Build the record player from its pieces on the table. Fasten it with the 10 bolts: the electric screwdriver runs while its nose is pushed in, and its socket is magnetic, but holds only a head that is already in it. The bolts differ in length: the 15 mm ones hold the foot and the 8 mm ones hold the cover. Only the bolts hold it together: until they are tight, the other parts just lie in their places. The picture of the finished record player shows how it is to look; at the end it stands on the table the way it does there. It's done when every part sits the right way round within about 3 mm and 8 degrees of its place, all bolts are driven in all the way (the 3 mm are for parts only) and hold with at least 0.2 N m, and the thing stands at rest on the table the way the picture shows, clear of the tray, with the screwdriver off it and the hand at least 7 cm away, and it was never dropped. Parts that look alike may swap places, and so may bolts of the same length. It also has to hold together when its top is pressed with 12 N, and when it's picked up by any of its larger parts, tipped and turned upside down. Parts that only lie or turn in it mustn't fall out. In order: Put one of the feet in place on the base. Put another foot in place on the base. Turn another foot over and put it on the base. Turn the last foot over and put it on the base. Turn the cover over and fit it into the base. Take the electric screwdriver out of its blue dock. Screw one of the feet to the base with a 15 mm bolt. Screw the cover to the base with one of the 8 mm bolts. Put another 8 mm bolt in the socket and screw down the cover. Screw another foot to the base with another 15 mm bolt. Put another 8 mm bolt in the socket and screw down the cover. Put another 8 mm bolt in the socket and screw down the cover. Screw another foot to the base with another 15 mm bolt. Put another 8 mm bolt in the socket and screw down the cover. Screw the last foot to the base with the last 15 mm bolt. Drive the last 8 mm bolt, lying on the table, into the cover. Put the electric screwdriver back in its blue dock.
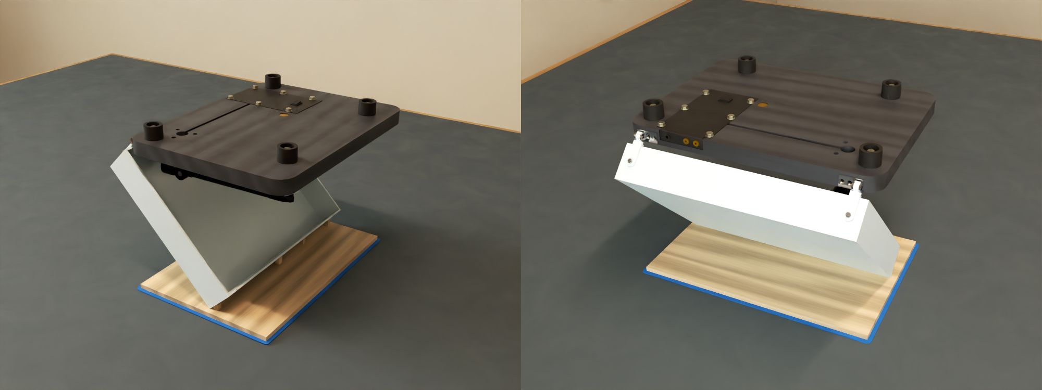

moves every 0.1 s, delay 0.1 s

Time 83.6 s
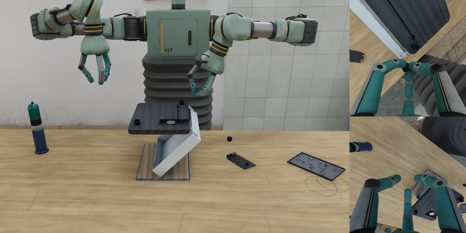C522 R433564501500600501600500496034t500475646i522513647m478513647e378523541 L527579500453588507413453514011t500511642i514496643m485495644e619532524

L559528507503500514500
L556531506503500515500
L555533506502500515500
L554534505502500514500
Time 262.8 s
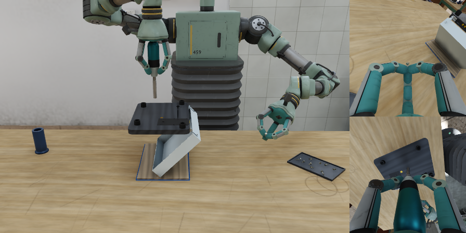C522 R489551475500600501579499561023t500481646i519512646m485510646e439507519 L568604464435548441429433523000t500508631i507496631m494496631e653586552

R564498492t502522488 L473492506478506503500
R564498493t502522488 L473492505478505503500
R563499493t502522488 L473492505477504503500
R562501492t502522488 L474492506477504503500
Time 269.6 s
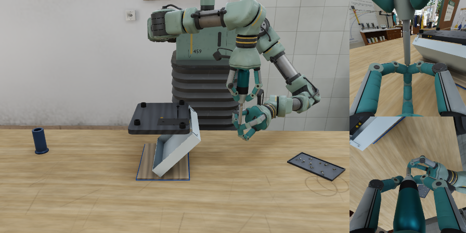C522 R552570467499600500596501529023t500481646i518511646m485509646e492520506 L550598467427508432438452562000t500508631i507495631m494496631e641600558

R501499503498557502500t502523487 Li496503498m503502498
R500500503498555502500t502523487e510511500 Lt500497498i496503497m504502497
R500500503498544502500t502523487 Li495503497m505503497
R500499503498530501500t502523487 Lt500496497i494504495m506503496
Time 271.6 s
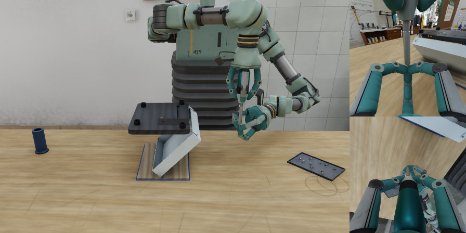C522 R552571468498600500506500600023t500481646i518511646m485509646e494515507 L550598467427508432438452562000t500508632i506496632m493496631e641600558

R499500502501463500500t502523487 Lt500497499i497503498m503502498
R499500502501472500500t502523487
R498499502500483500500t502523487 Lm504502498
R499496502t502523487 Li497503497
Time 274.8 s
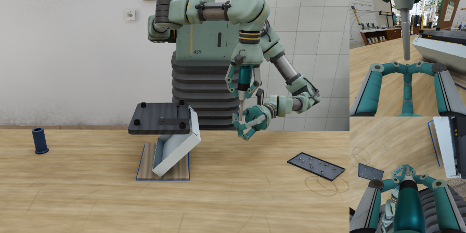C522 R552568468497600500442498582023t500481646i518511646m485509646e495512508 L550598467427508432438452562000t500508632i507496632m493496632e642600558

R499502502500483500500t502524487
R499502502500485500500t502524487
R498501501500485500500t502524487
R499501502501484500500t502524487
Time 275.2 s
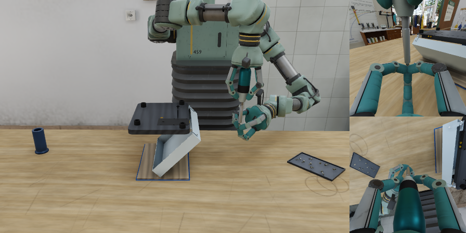C522 R552570468496600500427497568023t500481646i518511646m485509646e495512508 L550598467427508432438452562000t500508632i507496632m493496632e641600558

R498500502500495500500t502524486
R499499502499518500500t502524487
R499499502498541499500t502524487 Li497503497
R499499502497554499500t502524487
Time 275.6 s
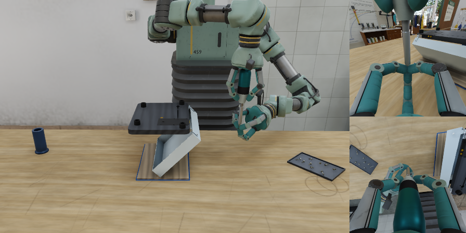C522 R552571469496600500429497570023t500481646i518511646m485509646e495512507 L550598467427508432438452562000t500508632i507496632m493496632e641600558

R499499501497558499500t502524486
R498498501497558499500t502524486e500511498
R498498501497558499500t502524487m527484480
R498499502497558499500t502524487 Lt500496497i496503497m505503497
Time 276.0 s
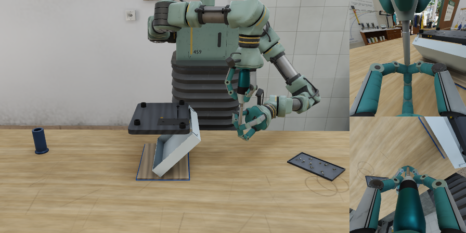C522 R552571468497600499489501599023t500481646i518511646m485509646e494515507 L550598467427508432438452562000t500508632i507496632m493496632e641601558

R499498502497558499500t502524486
R499499502497556499500t502524486
R500499502497548499500t502524486i468479474m528485480
R499499502498534500500t502524486
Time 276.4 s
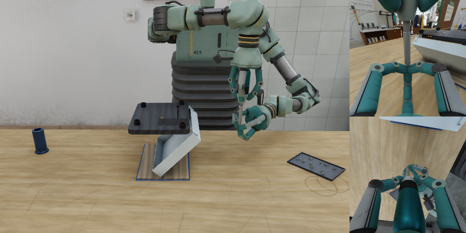C522 R552571468497600497554504584023t500481646i518511646m484509646e493517506 L550598467427508432438452562000t500508632i507496633m493496632e642601558

R499498502499515500500t502524487
R499497502500495500500t502524487i468479475 Li495504496
R499496501501480500500t502524487 Lt500495496m506504496
R499496501501473500500t502524486
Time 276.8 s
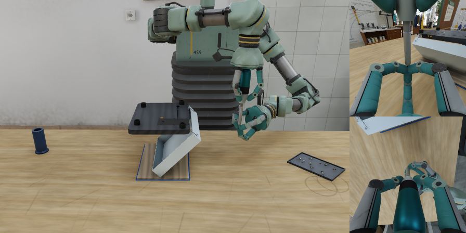C522 R552571468496600497566505575023t500481646i518511646m484509646e493517506 L550598467427508432438452562000t500508632i506496633m493496632e642601558

R499496502502466501500t502524486
R499498502502457501500t502524486 Lt500496497i496503496m504502497
R499499501503448501500t502524487
R498499501503444500500t502524487 Li496504497
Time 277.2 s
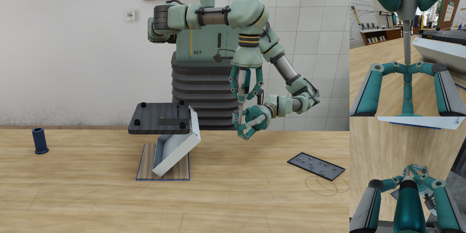C522 R552570468496600498529503596023t500481646i518511646m484509646e494515507 L550598467427508432438452562000t500507632i507496632m494496632e642601558

R498499501503442500500t502524486
R498498502503442501500t502524486 Li496503497
R499498502503442501500t502524486 Lt500497498
R500498502503442501500t502524486e507499501
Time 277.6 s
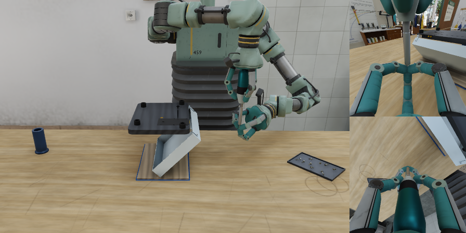C522 R552571468497600499461499592023t500481646i518511646m484509646e495513507 L550598467427508432438452562000t500507632i506496632m494496632e642601558

R500498501503443500500t502524486i468479474
R499498502503444500500t502524486i468480475
R498499502503448501500t502524486m527485480
R498499502502453501500t502524486
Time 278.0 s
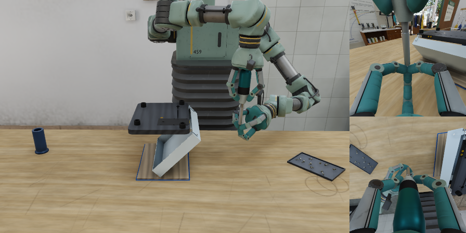C522 R552571468496600501412496548023t500481646i519511646m485509646e496512508 L550598467427508432438452562000t500507632i506495632m494496632e642600558

R499499502502460500500t502524486
R499499502502469500500t502524486i468479475
R499498502501479500500t502524486
R499496502t502524486
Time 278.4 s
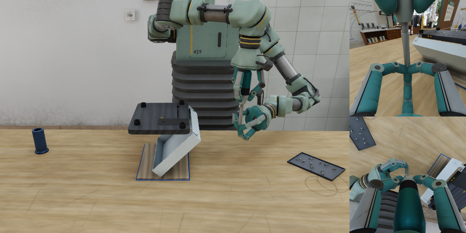C522 R552571468495600501400495503023t500481646i519511646m485509646e497511508 L550598467427508432438452562000t500507632i506495632m494496632e641600558

R499493502t502524486
R499489502t502524486
R499487502t502524486
R499485502t502524486
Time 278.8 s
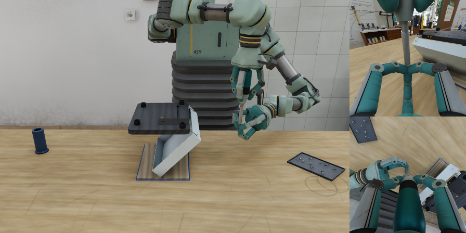C522 R552569468495600500400495497023t500481646i518511646m485509646e497509509 L550598467427508432438452562000t500508632i506496632m494496632e642600558

R499488502t502524486
Rt502524486 Lt500496498i495503497m505503497
R499498502t502524486 Lt500496497i495504495m506503496
Rt502524486 Lt500495497i494504495m506504496
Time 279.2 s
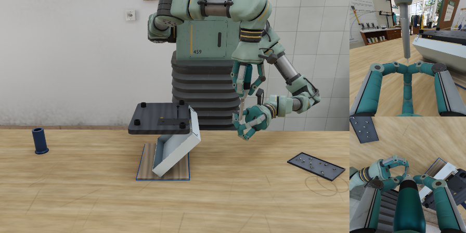C522 R552566468495600501400495498023t500481646i518511646m484509646e497508509 L550598467427508432438452562000t500507632i506496632m494496632e641600558

Rt502524486 Li493505494m507504495
Rt502524486 Li493505495
Rt502524486
Rt502524486 Lt500495497
Rt502524486
Rt502524486
Rt502524486
Rt502524486
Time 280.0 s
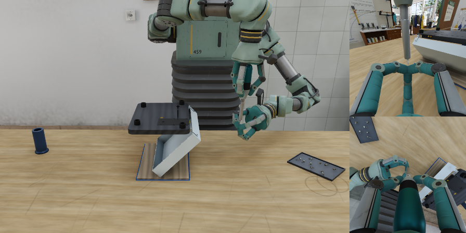C522 R552567468495600501400495498023t500481646i518511646m484509646e497508509 L550598467427508432438452562000t500507632i506497632m494497632e641600558

Rt502524486
Rt502524486
Rt502524486
Rt502524486
Rt502524486
Rt502524486
Rt502524486
Rt502524486
Rt502524486
Rt502524486
Rt502524486
Rt502524486
Rt502524486
Rt502524486
Rt502524486
Rt502524486
Rt502524486
Rt502524486
Rt502524486
Rt502524486
Rt502524486
Rt502524486
Rt502524486
Rt502524486
R497495501t502524486 L501499503
R494488499500501500500t502524486 L508501507
R487481496500503500500t502524486 L515504510501501498500t500497498i495502497m505503497
R473478490500507499500t502524486 L522505509503503493500t500495497i494503495m507504496
R462479485499510499500t502524486 L525505504506505487500t500497498i495502497m505503497
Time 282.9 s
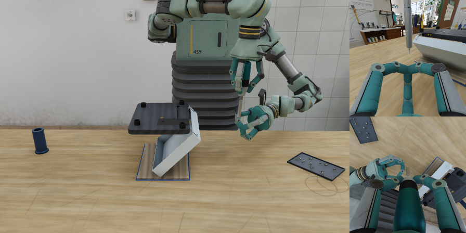C522 R549562467495600501400495501023t500481646i518511646m484509646e495505510 L555600469426510433437453562000t500507632i506497632m494497632e647597559

R457483482499511499500t502524486 L528504498508506482500t500495497i494503495m507504496
R460486484500510499500t502524486 L529505494509507480500
R464488487500509499500t502524486 L531505493509507479500t500498498i496502497m504502497
R466488488500508499500t502525486 L532505493510507479500t500501499i500499499m500500499
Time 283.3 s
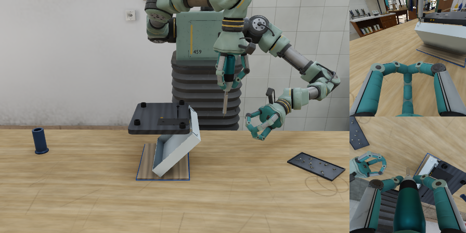C522 R535558460496600501401496513023t500481646i518511646m484509646e486503509 L564603468426533441433461563000t500507632i506497632m494497632e659577551

R466488487499508499500t502525486 L531504493510507479500t500503500i503498500m497498500
R465488487499508499500t502524486 L530504493510508479500t500503500m497498501
R465488486499509499500t502524486 L528504493510508479500
R466488487500509500500t502525486 L528504492510508479500i502499501
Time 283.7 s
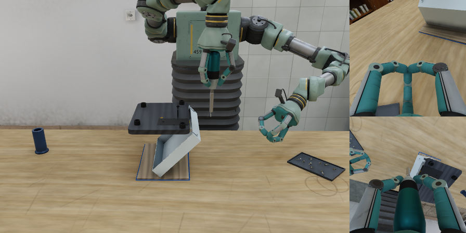C522 R523554455498600501403498523023t500481646i518511646m484509646e480501510 L576606465433557452430471565004t500510632i509495632m491495632e663560544

R467488487500509500500t502525486 L528505492510507480500t500501500
R469490489500508500500t502525486 L529505492510507480500t500501500m499499500
R473492491500508499500t502524486 L529505493510508479500
R477495493500507499500t502525486 L529504492509508479500t500501500i501499500m499499500
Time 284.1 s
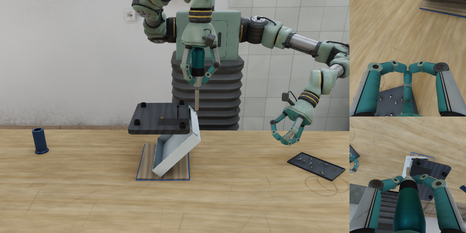C522 R512551450499600501406498534023t500481646i518511646m484509646e477501510 L588609462447579468430481569007t500511632i510495633m490494633e661553538

R481497495499506499500t502525486 L529504492509508479500t500501500
R483499496499505500500t502525486 L528505492509507479500t500501500i501499500m499500500
R486501497t502525486 L527506493510507479500t500501500m499500500
R488502498500502500500t502525486 L525506493509507479500t500501500i501500500
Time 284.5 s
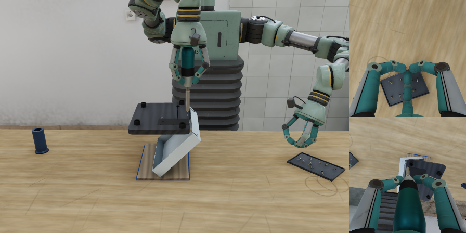C522 R507551448499600501408499539023t500481646i518511646m484509646e475501510 L597611460463591479433489573009t500512633i511494633m489494633e657547531

R491504499t502525486 L523507493509507479500t500501500i501500500
R493506500500501500500t502525486 L521508493509507480500t500501500m499499500
R496508501t502525485 L518509495509506480500
R497507502t502525485 L517511496508506482500
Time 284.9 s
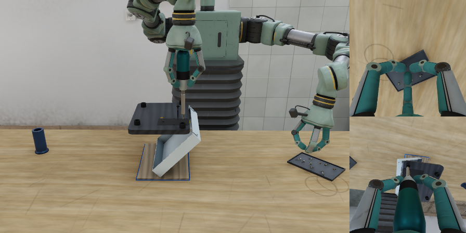C522 R505554447499600501408499540023t500481646i518511646m484509646e474503510 L606616457487599494438497578011t500513633i511494633m488493633e649542522

Rt502525485 L516515497506504486500
R499500503t502525486 L515520497504503491500
Rt502525486 L509522499502502495500
Rt502525485 L504520500501501496500
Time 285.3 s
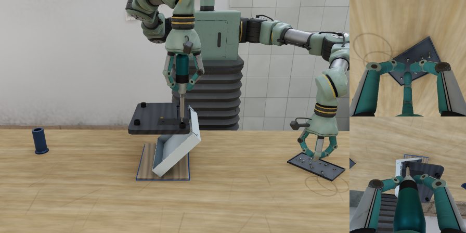C522 R505555447499600501408499540023t500481646i518511646m484509646e473503509 L611622456497600499440499580011t500514633i511494633m488493633e643543518

Rt502525485 L500512501
Rt502525485
Rt502525485
Rt502525485 L499498502
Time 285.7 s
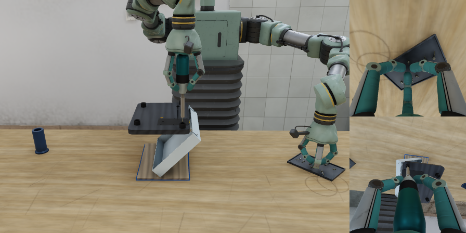C522 R505555447499600501408499540023t500481646i518511646m484509646e473503509 L611625456500600500441500580011t500514633i511494633m488493633e642544517

Rt502525485
Rt502525485
Rt502525485
Rt502525485
Rt502525485
Rt502525485
Rt502525485
Rt502525485
Rt502525485
Rt502525485
Rt502525485
Rt502525485
Rt502525485
Rt502525485
Rt502525485
Rt502525485i469479475
Rt502525485
Rt502525485
Rt502525485
Rt502525485
Rt502525485
Rt502525485
Rt502525485
Rt502525485
Rt502525485
Rt502525485
Rt502525485
Rt502525485
Rt502525485
Rt502525485
Rt502525485
Rt502525485
Rt502525485
Rt502525485
Rt502525485
Rt502525485
Rt502525485
Rt502525485
Rt502525485
Rt502525485
Rt502525485
Rt502525485
Rt502525485
R499499503t502525485 L499500501
R499501503t502525485 L499503501500499500500
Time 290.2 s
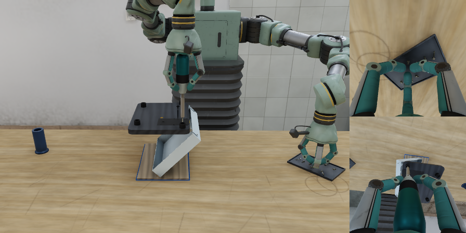C522 R505555447499600501408499540023t500481646i518511646m485509646e473503509 L612625456500600499441500580011t500514633i511494633m488493633e642544517

R499503503t502525485 L499506502500498500500
R499504503t502525485 L499507502
R499503503500502499500t502525485 L499506502
R499502503500506499500t502525485 L499506501
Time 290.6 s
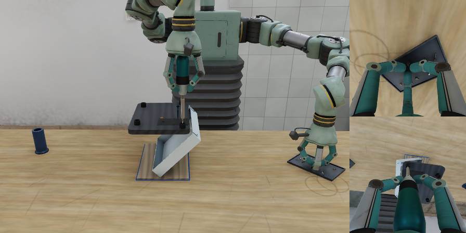C522 R505557447499600501408499540023t500481646i518511646m485509646e473504509 L611628456500600500439500580011t500514633i511494633m488493633e641546517

R499501503500515499500t502525485 L499504501
R499501503499527500500t502525485 L499502502
R499500502499540500500t502525485 Li501499500
R499499502499550500500t502525485
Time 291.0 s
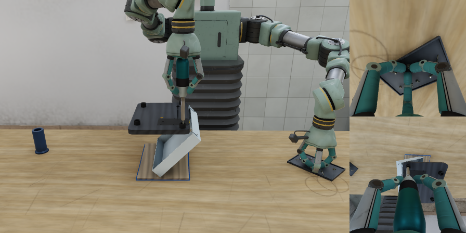C522 R505558447500600501419499558023t500481646i518511646m484509646e471505509 L611629456500600499439500579011t500513632i511494632m488493632e641547517

R499499502500555499500t502525486
R499499502499558499500t502525486
R499499503499556499500t502525485 Lt500501501m499500501
R499500503499553499500t502525485e498509498
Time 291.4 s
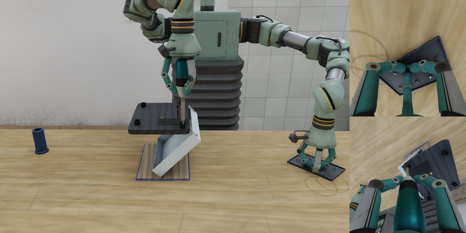C522 R505558447501600500471500596023t500481646i519511646m485509646e470506509 L611629456500600499439500579011t500513632i512493632m489493632e641547517

R498500503t502525485
R498500502500499500500t502525486i469479476 Li501499501
R498500501501466501500t502525485i469479475 Lm498500501
R499500500501448501500t502525485i468478474
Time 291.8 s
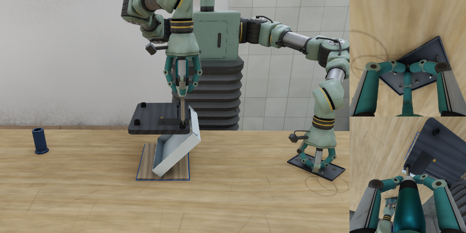C522 R505558447501600499499501600023t500481646i518511646m484509646e469507509 L611629456500600499439500579011t500513632i512493632m489493632e641547517

R499500501501443501500t502525485 Lt500502501
R500500502501442501500t502525485i468479475
R500500502500443501500t502525485i469479475
R499501502500447501500t502525485 Lm498500501
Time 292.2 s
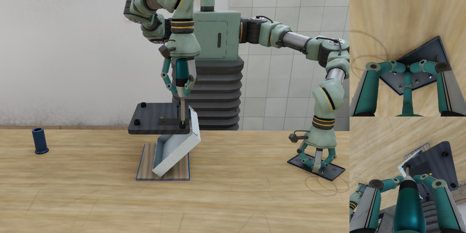C522 R505558447500600501437500577023t500481646i518511646m485509646e472506509 L611629456499600499439500579012t500514632i512493632m488493632e641547517

R499501502500457500500t502525486i469479476 Lm498500502
R499501502500474500500t502525486
Rt502525485i469479475 Lt500501502
Rt502525485
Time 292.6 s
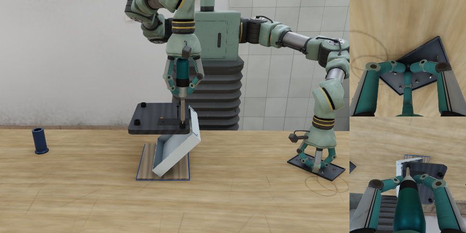C522 R505558447499600500409499541023t500481646i519511646m485509646e472505509 L611629456499600499439500579012t500514632i512493632m488493632e641547517

Rt502525485
Rt502525486 Lt500501501i501500500
Rt502525486 Li500501500
Rt502525486
Rt502525486i469479476
Rt502525486
Rt502525485
Rt502525485i469479475 Lm499500501
Rt502525485
Rt502525485
Rt502525486
Rt502525486i469479476
Rt502525486
Rt502525485
Rt502525485 Lt500500501
Rt502525485
Rt502525485
Rt502525485
Rt502525485 Lt500501500
Rt502525485 L500501501
Rt502525485
Rt502525485
Rt502525485 Li500499500
Rt502525485
Rt502525485m526484480 Lm499499501
Rt502525485
Rt502525485i468479475
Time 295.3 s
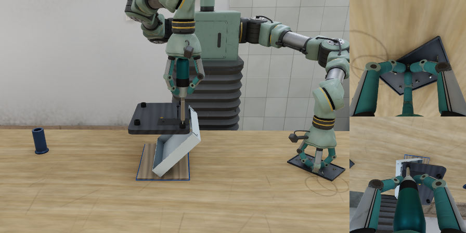C522 R505558447499600500408499540023t500481646i518511646m484509646e472505509 L611629456500600499439500579012t500514632i512493632m488494632e641547517

Rt502525486
Rt502525485 Lt500500501
Rt502525485 Lm500499501
R499499502t502525485 Lt500498499i497502498m503501498
R499497502t502525485 Lt500496497i494503496m506503496
Rt502525485 Lt500495497i493504495m507504495
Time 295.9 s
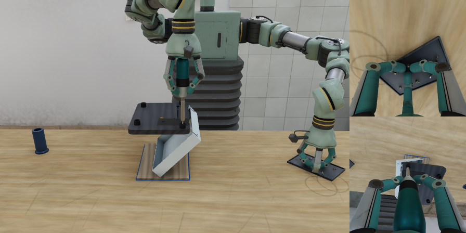C522 R505558447499600500408499540023t500481646i518511646m484509646e472505509 L611629456500600499439500579007t500512631i510494631m490494631e641547517

R499497502500501500500t502525485
R499498503500504500500t502525485m527485481 Lt500497499m504502498
R499498503500510500500t502525486 Li496502499m503501499
R499499503500522499500t502525485
